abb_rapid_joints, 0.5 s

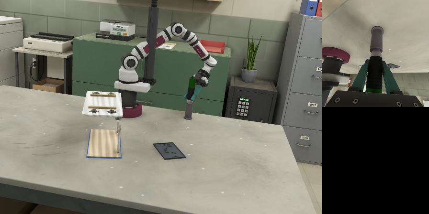R joints -116 47 88 -55 102 125, -48 331 123, 62 -34 -71, 49 87 1, 35. Camera 1778 473 669, -94 -15 -32, -19 98 9
MoveAbsJ [-115.7,47.2,87.9,-55.5,101.8,124.7], vmax, fine, tool0;
g_MoveTo 35.1;

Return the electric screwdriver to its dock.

MoveAbsJ [-115.6,47.6,87.8,-55.1,101.3,125.0], vmax, fine, tool0;
g_MoveTo 56.1;
